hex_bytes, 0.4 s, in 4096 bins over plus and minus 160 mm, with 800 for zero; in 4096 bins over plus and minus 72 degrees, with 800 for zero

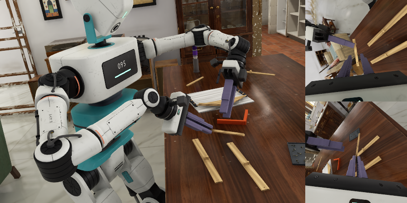R 124 474 879, 71 63 32, -35 71 -61, 6. L 192 434 909, -35 71 -61, 35 71 61, 34. Base. Camera 663, -5 37 93, 99 13 0

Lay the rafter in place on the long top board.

800800800800800800FFF7F97FA932800800800BBF800800800
